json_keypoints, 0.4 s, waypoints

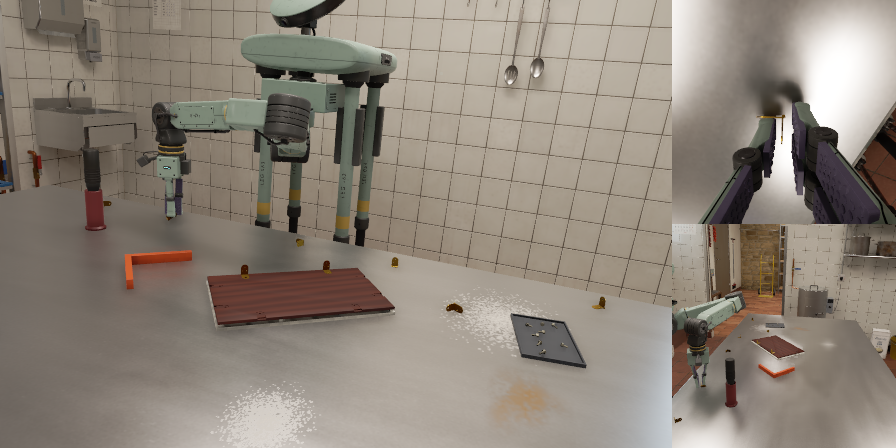R 478 -217 27, 0 0 -100, -92 -39 0, 12. Base. Camera 1539 603 403, -91 -31 -29, -34 94 8
{"arm": {"points": [478.8, -216.8, 147.1, 493.3, -210.8, 27.1, 463.6, -223.3, 27.2]}, "base": [0.0, 0.0, 0.000]}

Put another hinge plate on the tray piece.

{"arm": {"points": [483.1, -227.8, 146.8, 497.7, -221.8, 26.7, 468.0, -234.3, 26.8]}}
